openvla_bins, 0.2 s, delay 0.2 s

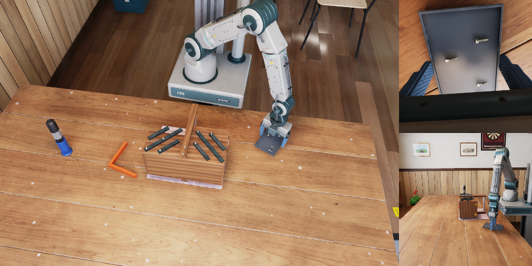R 319 24 1427, -1 60 80, 82 47 -34, 96. Base. Camera 1937, 0 -60 -80

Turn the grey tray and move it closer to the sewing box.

123 137 118 126 152 159 198 128 128 128
